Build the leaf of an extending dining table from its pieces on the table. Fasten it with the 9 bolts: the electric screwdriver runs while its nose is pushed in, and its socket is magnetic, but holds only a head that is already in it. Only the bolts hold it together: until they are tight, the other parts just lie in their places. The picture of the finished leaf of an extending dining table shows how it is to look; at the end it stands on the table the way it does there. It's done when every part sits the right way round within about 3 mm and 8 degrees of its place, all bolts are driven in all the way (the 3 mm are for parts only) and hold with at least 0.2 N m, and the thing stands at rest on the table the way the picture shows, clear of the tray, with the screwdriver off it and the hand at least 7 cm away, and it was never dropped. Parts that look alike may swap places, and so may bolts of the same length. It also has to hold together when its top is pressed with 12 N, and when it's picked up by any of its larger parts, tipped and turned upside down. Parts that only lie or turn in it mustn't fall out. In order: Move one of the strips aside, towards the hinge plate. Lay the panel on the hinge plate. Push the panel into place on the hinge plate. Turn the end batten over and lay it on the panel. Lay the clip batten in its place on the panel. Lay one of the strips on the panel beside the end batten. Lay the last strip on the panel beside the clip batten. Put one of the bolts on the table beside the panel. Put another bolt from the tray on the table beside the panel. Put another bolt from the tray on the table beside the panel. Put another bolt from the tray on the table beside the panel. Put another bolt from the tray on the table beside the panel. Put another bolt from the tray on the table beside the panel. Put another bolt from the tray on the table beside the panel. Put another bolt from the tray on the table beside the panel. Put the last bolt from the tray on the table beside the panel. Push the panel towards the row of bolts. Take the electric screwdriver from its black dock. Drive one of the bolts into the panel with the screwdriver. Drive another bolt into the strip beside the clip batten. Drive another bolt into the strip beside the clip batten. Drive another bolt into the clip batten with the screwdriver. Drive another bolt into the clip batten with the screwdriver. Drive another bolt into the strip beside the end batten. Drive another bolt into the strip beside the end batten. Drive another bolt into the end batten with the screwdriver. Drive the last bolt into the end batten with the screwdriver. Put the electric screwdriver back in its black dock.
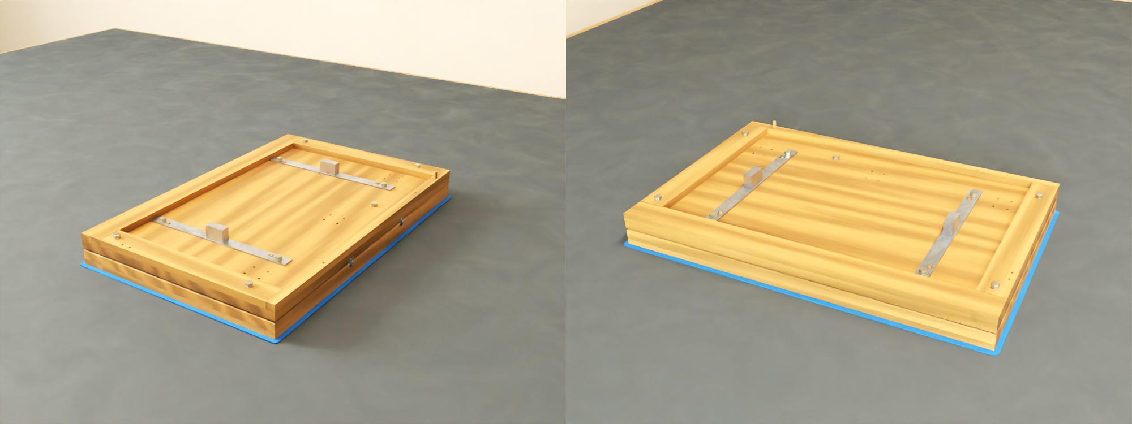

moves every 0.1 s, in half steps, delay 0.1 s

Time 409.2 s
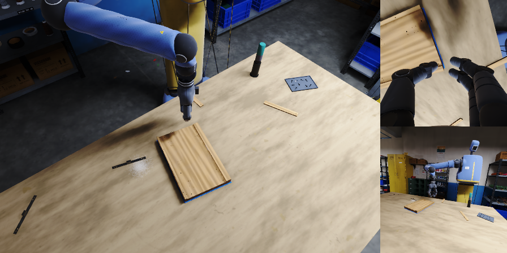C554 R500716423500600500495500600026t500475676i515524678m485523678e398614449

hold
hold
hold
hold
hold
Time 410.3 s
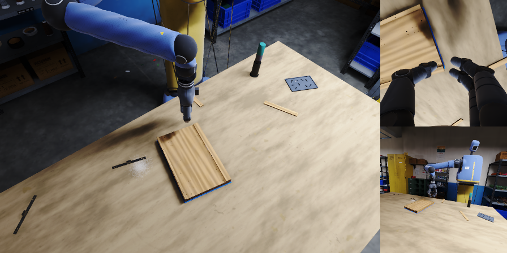C554 R500717422500600500495500600048t500464680i515534681m485534681e398614449

Rt500453495i500548495m500547495
Rm500528494
Rt500488496m500514496
hold
hold
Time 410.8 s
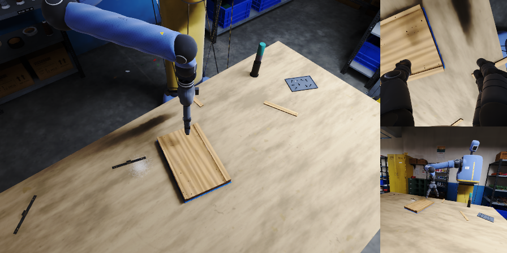C554 R500717422500600500495500600152t500410677i515589679m485589679e398614449

hold
R501490503
R501482503t500503500i500497500m500497500e496486498
R500474506500502500500t500506503i500496502m500496502
R501470509500504500500t500516505i500488504m500488504e494472498
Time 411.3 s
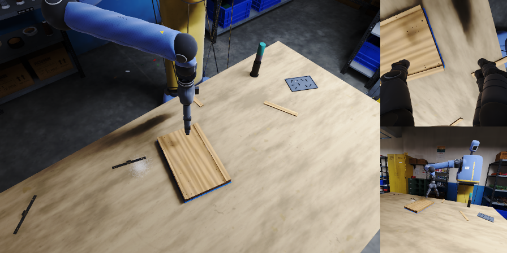C554 R500715422500600500494500600152t500409677i515589678m485589678e398613449

R501476513500506500500t500524506i500481505m500481505
R502484516500508500500t500527505i500479505m500479505
R502492520500508500500e496490498
R503494519500510500500t500513500i500490500m500490500
R505494519500510500500t500507499i500494499m500494499e498488499
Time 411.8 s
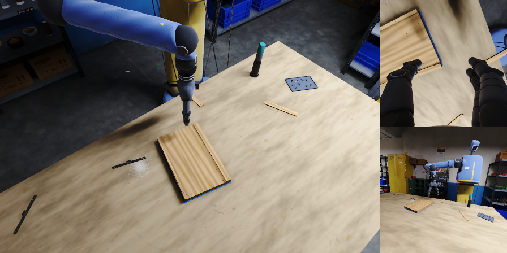C554 R500711426500600500501500600105t500439684i515566684m485566684e397608448

R504494521500510500500t500507497i500493498m500493498
R504494521500510500500t500508497i500492498m500492498e498486499
R502498522500508500500t500511495i500489497m500489497
R502494520500508500500t500512495i500488496m500488496e498488499
R502496520500510500500t500514495i500486496m500486496
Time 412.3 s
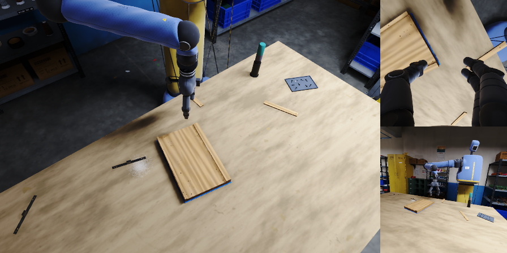C554 R501711430500600500510500600077t500453680i515552681m485552681e398605448

R502496522500512500500t500522492i500477494m500477494e498488499
R502496527500514500500t500521493i500478495m500478495
R503496545500522500500t500515495i500484496m500484496e498484499
R506500565502532501500t500509496i500491496m500491496
R510502582502542501500t500504497
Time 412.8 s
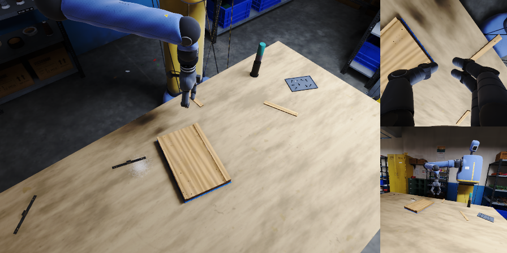C554 R501710437500600500522500598027t500478671i515527675m485527675e398603447

R512510593500548500500i500497497m500497497e507502494
R512518598500552500500t500501497i500499497m500499497e515500489
R513526596500552500500
R511536589503548499500t500500497i500500498m500500498
R510544577503542499500i500500498m500500498
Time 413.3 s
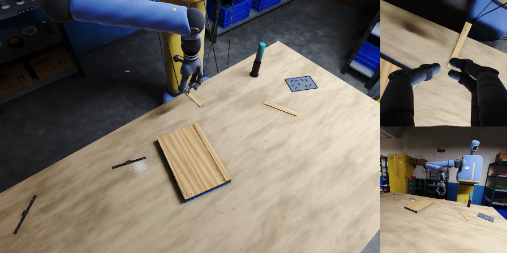C554 R505715462500600499564501577017t500482666i515522670m485522670e404607444

R506554554502528501500t500499498i500500498m500500498
R506564533500516500500t500502496i500492489m500492489
R505558515t500487499i500504493m500504493
R502538505t500490496i500505494m500505494e497508503
R500516500
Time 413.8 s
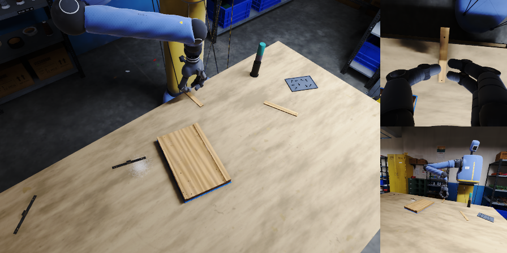C554 R506729472500600500578500563013t500482662i515517661m485517661e408615443

hold
R500498504
Rt500500499
hold
hold
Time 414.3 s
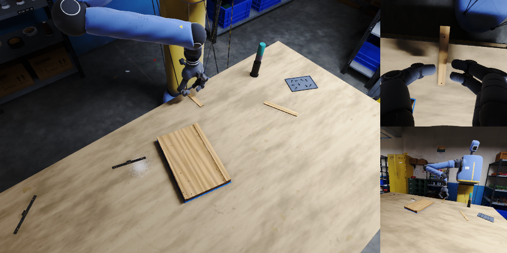C554 R506732471500600500577500563030t500473658i515525660m485525660e408615443

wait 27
R499502502
R498506504
R498514504
R498520504
R497524501
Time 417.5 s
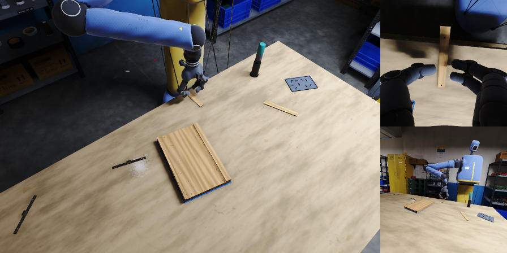C554 R506735472500600500577500564030t500473658i515525660m485525660e408616443

R497522501
R498516504
R500508504
hold
hold
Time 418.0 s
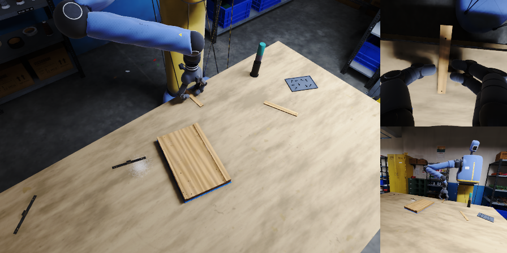C554 R505739472500600500577500563030t500473658i515525660m485525660e408618444

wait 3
R501500503
R501504503
R499506502
R499506502
R499506502
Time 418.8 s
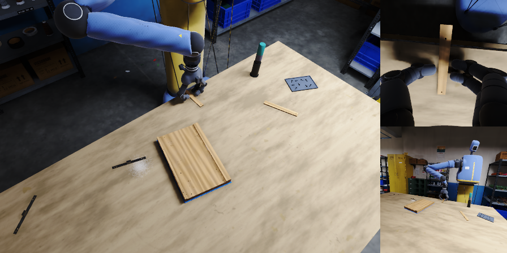C554 R506741471500600500577500563030t500473658i515525660m485525660e408618444

R501506503
R501504503
R499496502
R499496502
hold
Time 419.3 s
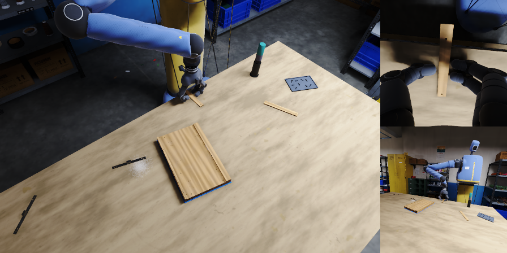C554 R505742471500600500577500563029t500473658i515525660m485525660e408619444

hold
hold
hold
hold
R501498503
R501500503
R501502503
R501498503
Ri500501501m500501501
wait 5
R501496503t500501500i500499500m500499500
Rt500503499i500498499m500498499
R500494504
Rt500503499i500498499m500498499
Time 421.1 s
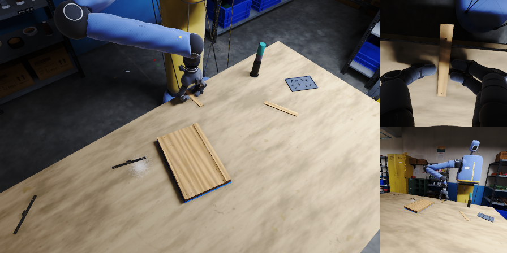C554 R505742471500600500577500563028t500474658i515525660m485525660e408619444

Rm500498500
Ri500499500
Rt500501500i500499500
Rt500501500i500498500m500499500
Rt500502500m500499500
Ri500498500m500499500
Rm500498500
Rt500501500
Rt500501500i500499500
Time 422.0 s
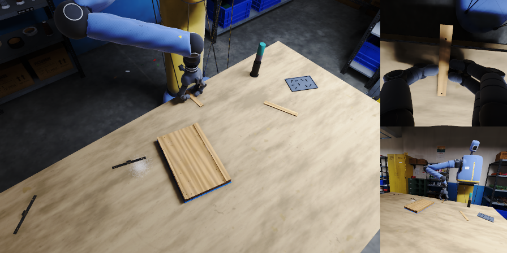C554 R505741472500600500577500563018t500479658i515520659m485520659e408619444

Rt500502500i500499500m500499500
Ri500498500m500499500
Rm500499500
Rt500501500m500498500
Rt500501500i500499500
Ri500499500
Rt500502500
Ri500498500m500498500
Rt500502499
hold
hold
Rt500503499
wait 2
R501496503
hold
Ri500497499m500497499
hold
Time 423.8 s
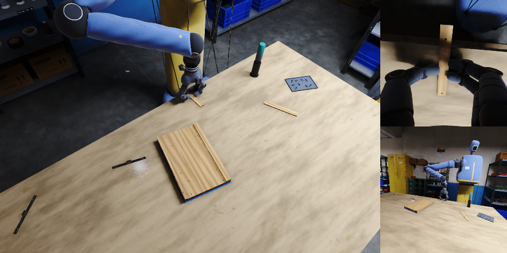C554 R505741472500600500577500563015t500481658i515518660m485518660e408619444

hold
hold
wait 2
R501496503
R501492503
R499486502
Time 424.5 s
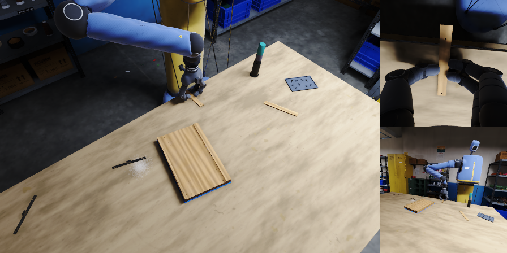C554 R506741472500600500577500563015t500481659i515518660m485518660e408619444

R499480502
R499470502
R500460500
R502452494500498500500
R503448482502494501500
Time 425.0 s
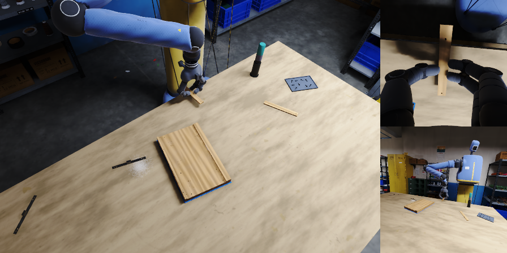C554 R505733471500600500577500564015t500481659i515518660m485518660e406615444

R505454467502490501500
R507462451499486502500
R511472435499480502500
R511478425500476500500
R511484420500476500500
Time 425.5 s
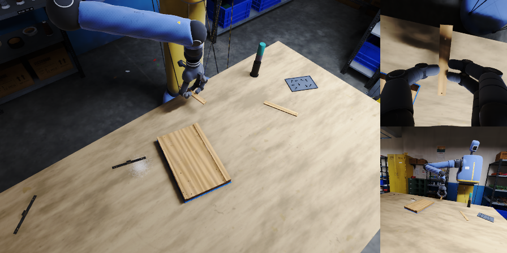C554 R507724456500600501567499575015t500481659i515518660m485518660e405610443

R512486418498476499500
R514488417497474501500e507486492
R514490417497474501500
R515492415498474499500
R510494416500476500500
